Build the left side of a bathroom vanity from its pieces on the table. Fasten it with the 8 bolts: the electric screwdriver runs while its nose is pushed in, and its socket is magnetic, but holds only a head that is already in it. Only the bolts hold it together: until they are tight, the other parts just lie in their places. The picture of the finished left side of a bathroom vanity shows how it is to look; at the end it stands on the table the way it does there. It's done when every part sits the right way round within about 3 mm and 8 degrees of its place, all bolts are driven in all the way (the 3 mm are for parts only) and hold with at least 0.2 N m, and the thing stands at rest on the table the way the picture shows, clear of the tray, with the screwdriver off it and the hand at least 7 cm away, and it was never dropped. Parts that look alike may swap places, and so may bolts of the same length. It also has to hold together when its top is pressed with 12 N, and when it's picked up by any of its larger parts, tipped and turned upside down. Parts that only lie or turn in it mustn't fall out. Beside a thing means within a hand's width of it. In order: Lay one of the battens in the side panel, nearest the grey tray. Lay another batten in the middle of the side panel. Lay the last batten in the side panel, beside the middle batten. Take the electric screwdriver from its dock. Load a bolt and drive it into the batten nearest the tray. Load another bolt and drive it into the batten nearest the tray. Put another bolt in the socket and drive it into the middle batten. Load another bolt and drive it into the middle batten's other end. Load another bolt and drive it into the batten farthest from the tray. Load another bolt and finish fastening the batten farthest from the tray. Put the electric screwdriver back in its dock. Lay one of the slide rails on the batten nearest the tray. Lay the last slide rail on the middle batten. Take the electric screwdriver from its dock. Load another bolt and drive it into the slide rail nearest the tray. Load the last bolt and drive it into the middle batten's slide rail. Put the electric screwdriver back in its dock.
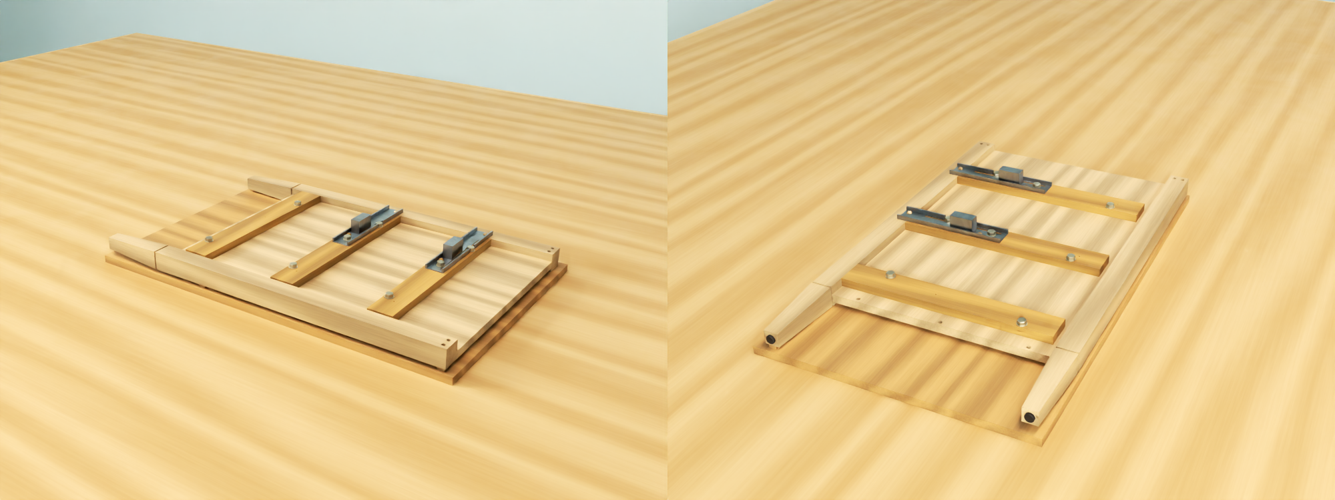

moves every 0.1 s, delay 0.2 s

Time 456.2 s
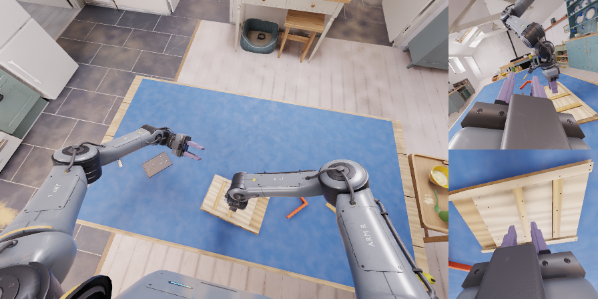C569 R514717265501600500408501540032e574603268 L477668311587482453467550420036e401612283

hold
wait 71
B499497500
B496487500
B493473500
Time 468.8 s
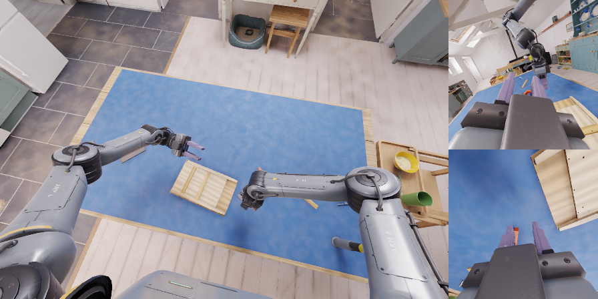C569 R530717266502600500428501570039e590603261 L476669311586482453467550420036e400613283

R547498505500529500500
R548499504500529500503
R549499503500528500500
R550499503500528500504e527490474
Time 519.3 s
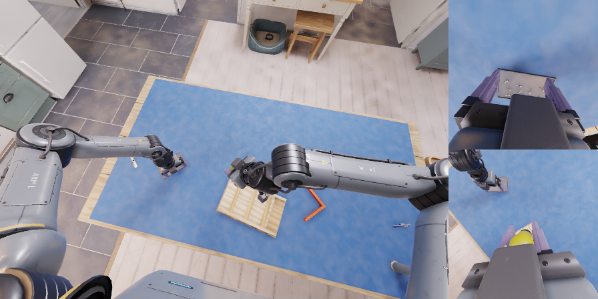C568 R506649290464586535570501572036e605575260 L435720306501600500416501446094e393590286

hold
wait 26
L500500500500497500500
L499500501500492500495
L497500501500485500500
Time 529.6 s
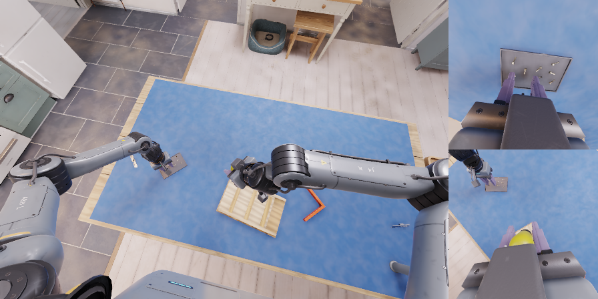C568 R506650290464586535570501572036e605575260 L422723310501600497587500550035e383605270

L500510500
L500509500e504502503
L500506500
L501504501
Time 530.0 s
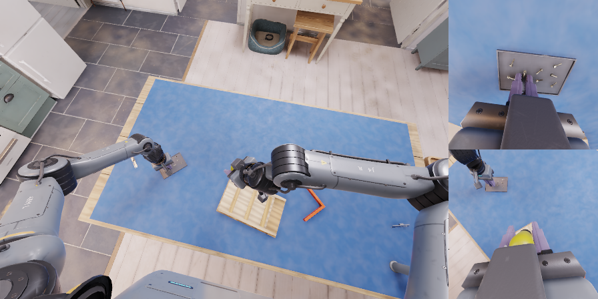C568 R506650290464586535570501572036e605575260 L422726310501600497587500549010e385607271

hold
L501501500500500500490
hold
hold
hold
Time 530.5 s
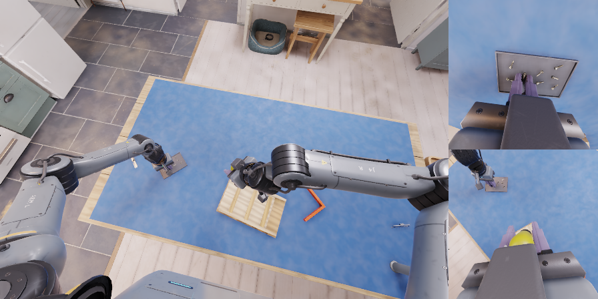C568 R506649290464586535570501572036e605575260 L422727310501600497587500549010e386607271

hold
hold
hold
hold
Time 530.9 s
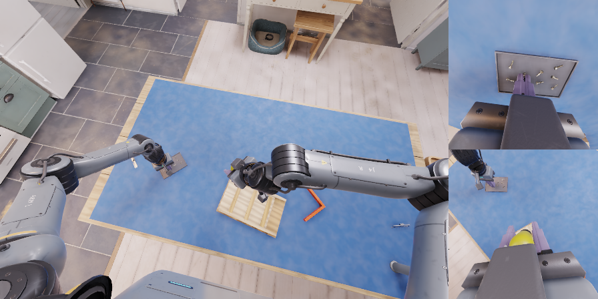C568 R506649290464586535570501572036e605575260 L422727310501600497587500549002e386607272

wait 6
L500499500
L500495500
L501487500501501499500
L504479499502502498500
L510477496504505496500
L521480492509510492500
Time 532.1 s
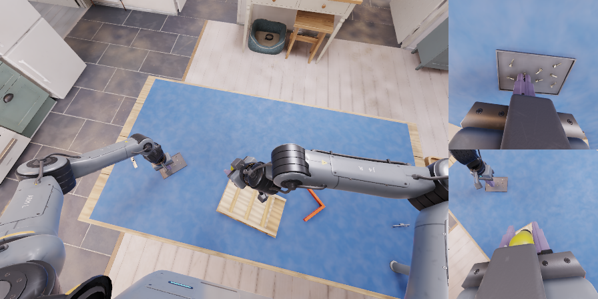C568 R506649290464586535570501572036e605575260 L423725310502600498588499548002e384605271

L532484487514514489500
L538487484517517488500
L542488483520518487500e483495481
L544488483522518487500
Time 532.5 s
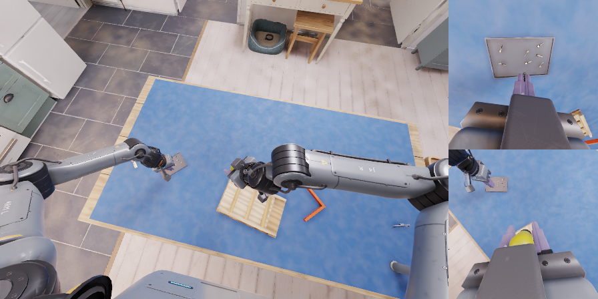C568 R506649290463586535570501572036e605575260 L431716307513599510593484534002e375600265

L543488482523517488500
L542487482524516490500
L541486482526516491500
L541487482527515492500e509523489
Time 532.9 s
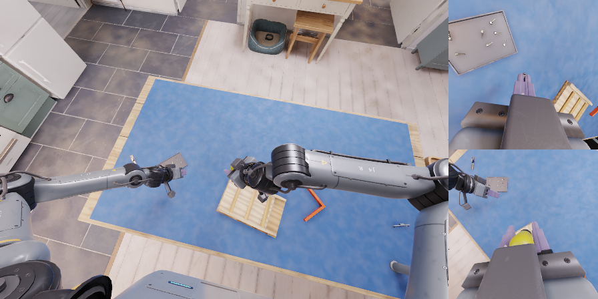C568 R506649290464586535570501572036e605575260 L450710299536587533593462500002e370600257

L541487482528513493500
L541485483529512494500
L541484482530510495500
L541485481530508496500e531537487
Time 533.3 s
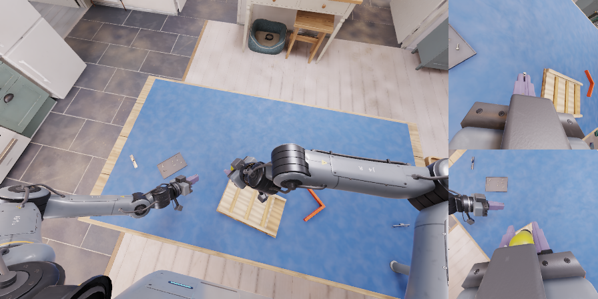C568 R506649290464586535570501572036e605575260 L468704292554564554584459464002e373609252

L541485481530507497500
L540485481530506497500
L538487484528504498500
L536491494522502498500
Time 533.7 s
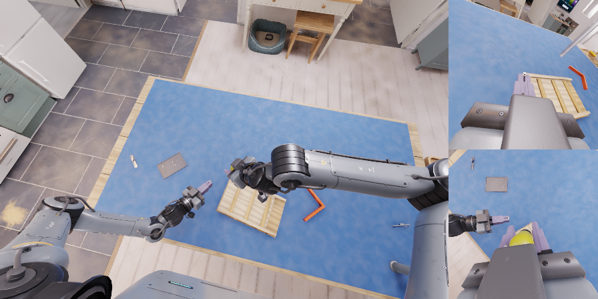C568 R506649290464586535570501572036e605575260 L486697284566533568575478438002e385625246

L533496506515501499500
L527500516507501500500e528511505
L521503519502500500500
L515502516
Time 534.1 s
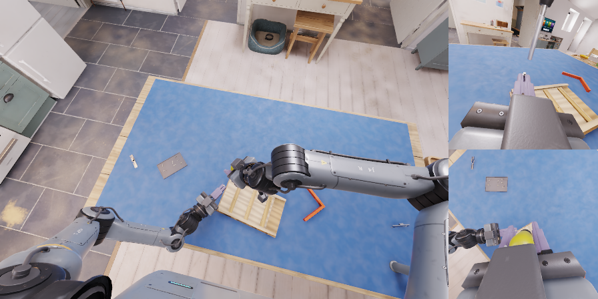C568 R506649290464586535570501572036e605575260 L502693281569508572572499431002e402637241

L509501508
L503501503
hold
L500500500
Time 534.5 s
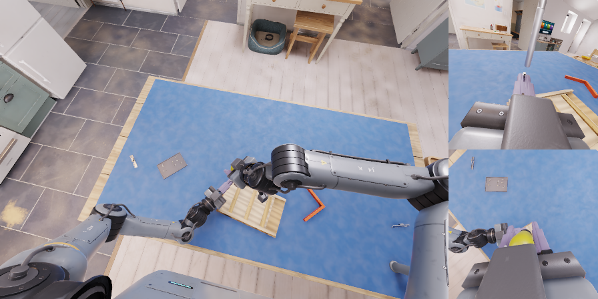C568 R506650290464586535570501572036e605575260 L509694287569506572572500431002e408639243

hold
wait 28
L501498500
L502494499
L502492499
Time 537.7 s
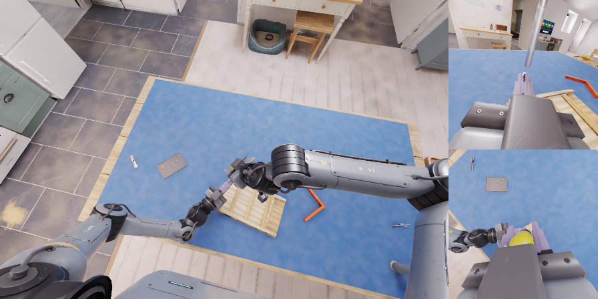C568 R506649290464586535570501572036e605575260 L509694287569506572572500431002e408639243

L501492500
L500492501
L500493501
L501494500
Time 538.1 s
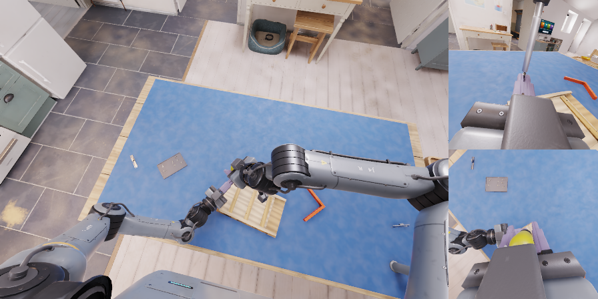C568 R506649290464586535570501572036e605575260 L510691287569506572572500431002e407638244

L501494500
L500493501
L500493501
L501494500
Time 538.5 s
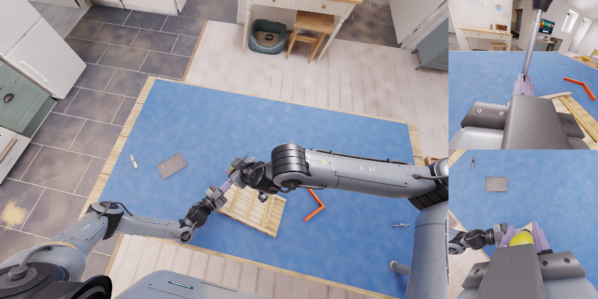C568 R506649290464587535570501572036e605575260 L510689287569507572572500431002e406637245

hold
L501497500
hold
L500499500501500499500
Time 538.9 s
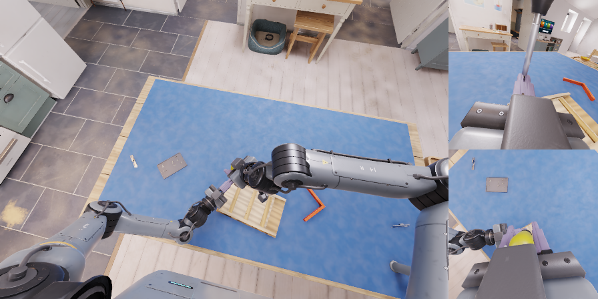C568 R506648290463586535570501572036e605575260 L510687287569507572572500431002e405637245

L500502500
L500503500e504502502
L500502500
hold
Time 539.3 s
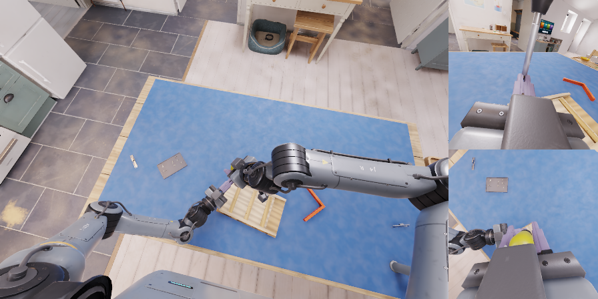C568 R506649290464586535570501572036e605575260 L510688287569507572572500431002e406637245

hold
hold
hold
hold
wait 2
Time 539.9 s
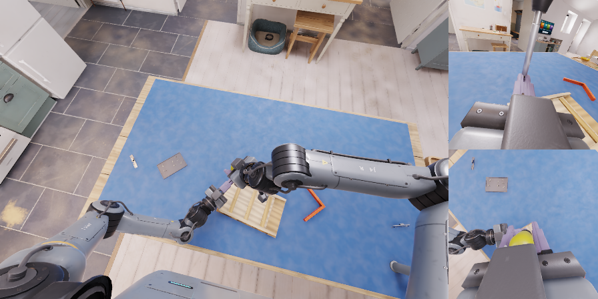C568 R506649290463586535570501572036e605575260 L510688287569506572572500431002e406637246

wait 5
L500499500500500500514
L500499500500500500512
hold
hold
hold
hold
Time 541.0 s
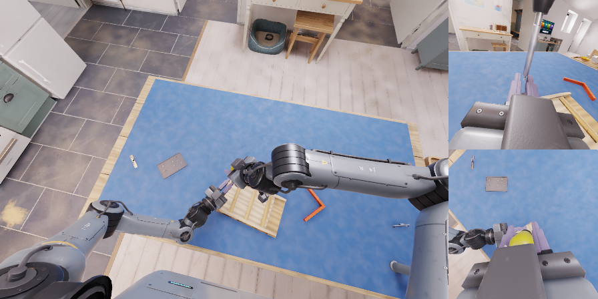C568 R507649289464587534570501572036e605575260 L510688287569507572572500431016e406637246

L498501498
L494501494
L487502488
L480502480
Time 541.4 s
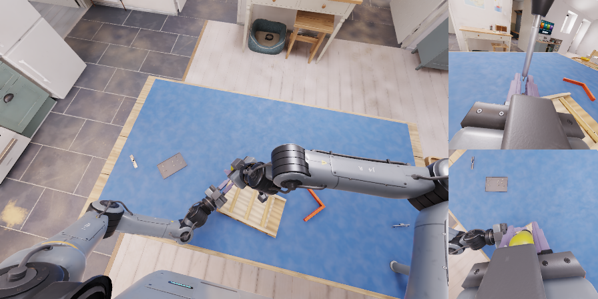C568 R506649290464586535570501572036e605575260 L510688287569506572572500431014e406637246

R500501498 L475501477501500502500
R500506493 L474502481503501506500
R500513486 L475503489506502512505
R499521477e500514497 L478506499509503520500e483486511
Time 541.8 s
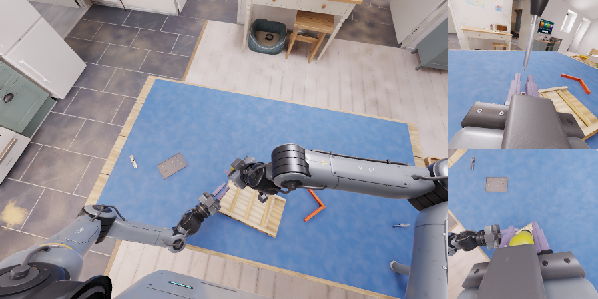C568 R506649289464586535570501572036e605575260 L502689279569507572572502431014e400636242

R499528469 L480508507511504525503
R500530466 L481509510512506527500
R500531463 L480509509511507528500
R499532465500501499500e501526488 L480508509511508528500
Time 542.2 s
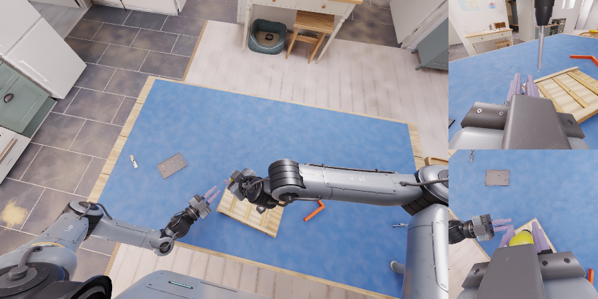C568 R506659280464586535570500572036e606582258 L492691278569518571565530430018e392630245

R499531471 L480508510511510527503
R499529480 L480508510511511527500e486480517
R499525488 L480508509511512527504
R500516495 L480508509510513526500
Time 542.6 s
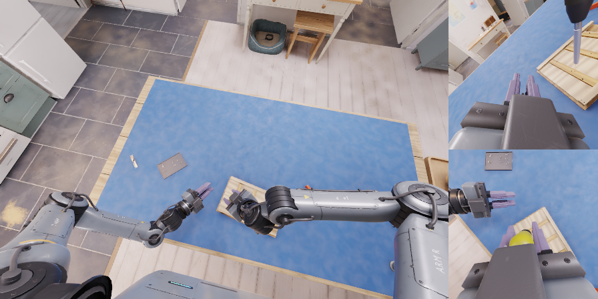C568 R506673265465587536570499571036e607595252 L483695282566535567535564431017e384622251

R500508499 L479508510510514525500
L479508510509516525500
L479508509508517525503e491476514
L479506509508517524500
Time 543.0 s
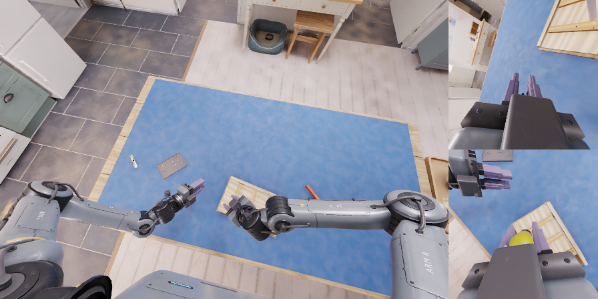C568 R506681262465587535570500571036e607599248 L474698286561551561492580441021e379613257

L480506509508518523500
L480507508507520523500
L480506509507521523500
L479506510506521522500e492483504
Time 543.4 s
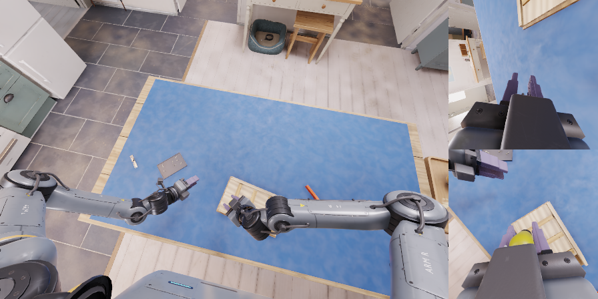C568 R506682262465587535570500571036e607600248 L465702289554565553449575459024e375603262

L478506509505522521504
L478506508504523520500
L479506509504523519505
L479507508503524519500
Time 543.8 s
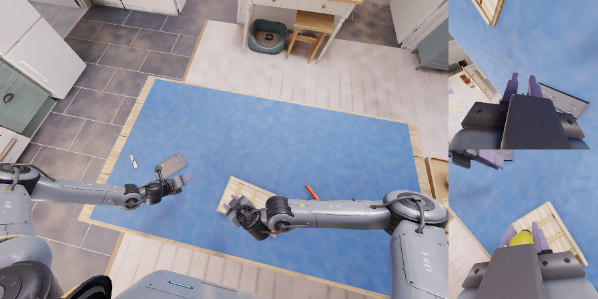C568 R506681262465587535570500571036e607599248 L456705293545578543417555489024e371595264

L478507508502525519507
L478506509502525517500e500492505
L478506508501526516500
L478506508500527516500
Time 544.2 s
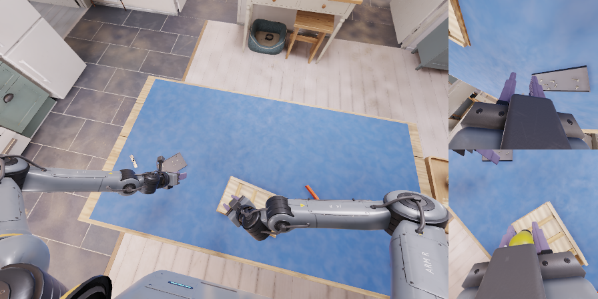C568 R506681262465587535570500571036e607599248 L446708297535588533407528524031e371589268

L479506510499527515500
L478506509498527514500
L478506508497528513503e509497510
L479505509497528512500
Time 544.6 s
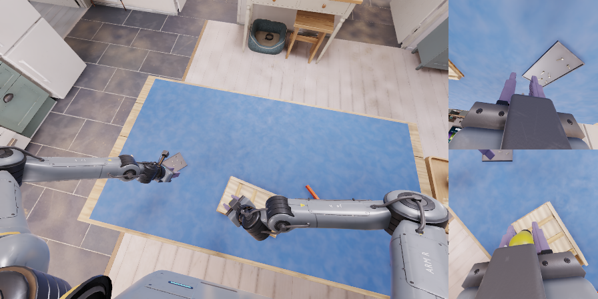C568 R506681262465587535570500571036e607599248 L436710300524595521421506561031e373585271

L479506508496528511505e510502509
L479507508495528510500
L482509506495524509500
L488514506497518506500e513510507
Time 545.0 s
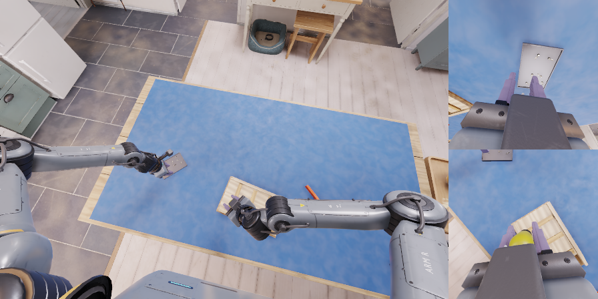C568 R506681262465587535570500571036e607599248 L426713304512599509454498589036e377585276

L493517503498511503500
R500500499 L496515499499504502500
L499510501
L500505501500500500500
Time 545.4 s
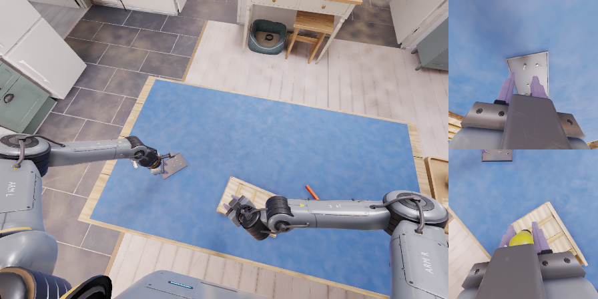C568 R506682262465587535570500571036e607600248 L420720306504600501481500598036e382589279

L500501501
hold
hold
hold
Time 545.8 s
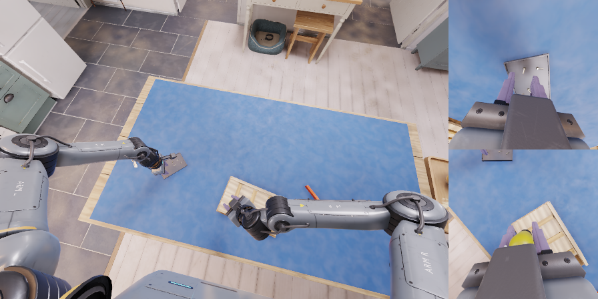C568 R506682262465587535570500571036e607600248 L420722306504600501482500598036e384591280

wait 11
R500500500 L500501500500500500493
R499501500 L500503500500501500500
R499503499 L501505500500502500478
R499503499 L501507499500502500500
R500503500 L501509499500502500474
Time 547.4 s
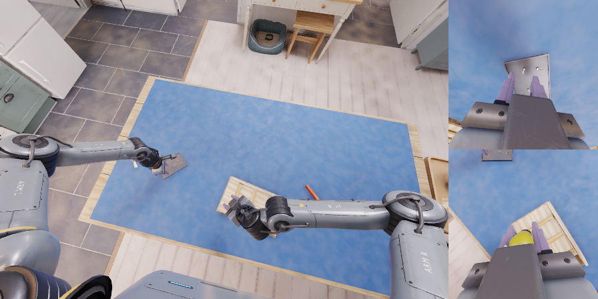C568 R505682262465587535570500571036e607600248 L420723306504600501482500598036e384591280

R500502500 L500509499500502500500
R500502500 L501508500
R499501502 L500506501
R498500502 L501503500500500500490
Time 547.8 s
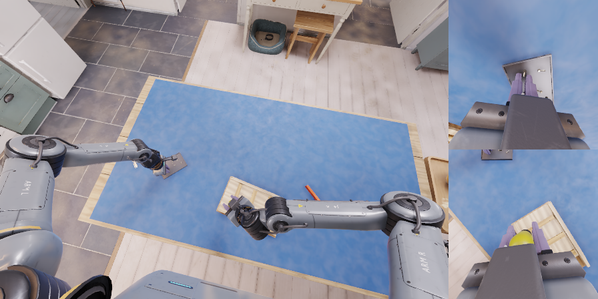C568 R505684262465587535570500571036e606601248 L420726306504600501485500599010e386593280

R500500499 L500502500
R503500496
R503500499
R501500502
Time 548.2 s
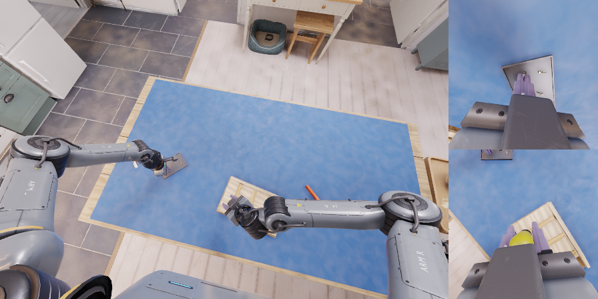C568 R505684262465587535570500571036e606601248 L421728306504600501486500599002e387594280

R499500500e497499504
R498501498
R499501499
R501501500
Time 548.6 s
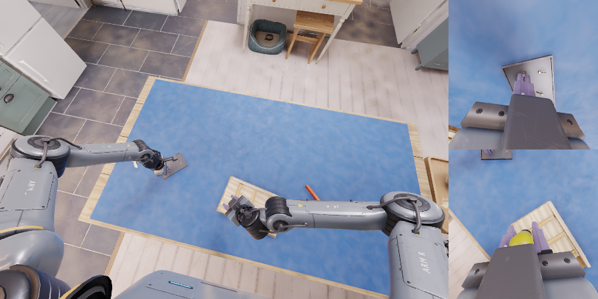C568 R505684262465587535570500571036e606601248 L421728306503600501486500599002e387594281

hold
hold
R501499500
hold
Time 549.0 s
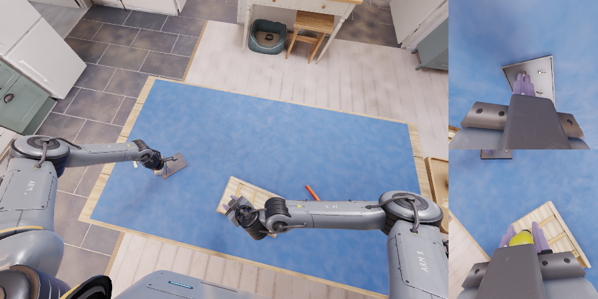C568 R505685262465587535570500571036e606601248 L421728306503600501486500599002e387594281

hold
hold
hold
hold
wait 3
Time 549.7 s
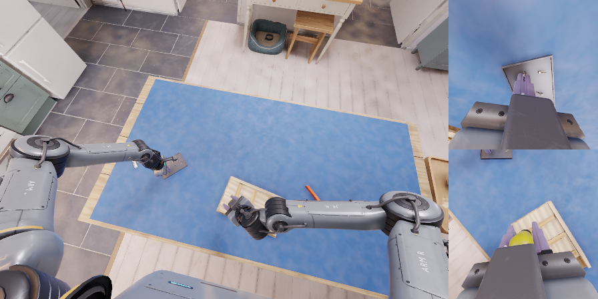C568 R505685262465587535570500571036e606601248 L421728306503600501486500599002e387594281

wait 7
L500501500
R500502500 L500497500
R500505500 L500491500
R500506499 L501483500500498500500
R500505500 L503478499500495500500
R500505500 L508481494501488498500
R501504499 L515488490501480497500
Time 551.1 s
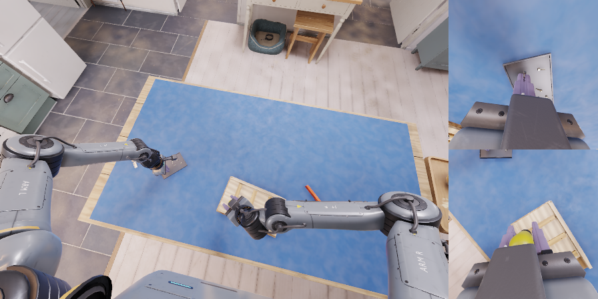C568 R505686262465587535570500571036e606601248 L421723306504600501484500599002e385592280

R501504499 L520494487501474496500
L523496487501470496500
L523497485501469495500
L523498485501469495500
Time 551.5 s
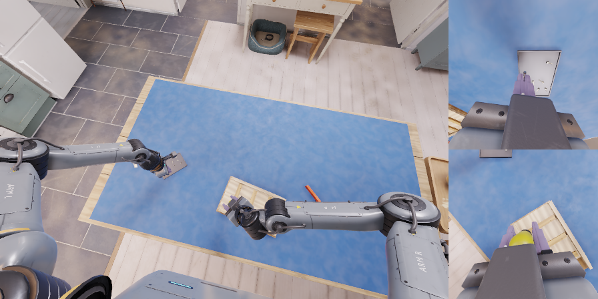C568 R505687262465587535570499571036e606602248 L427717302507600504457500590002e380590277

L522498485500469494500
L523497486500469494500
L522498485500470494500
L523498485499470493500
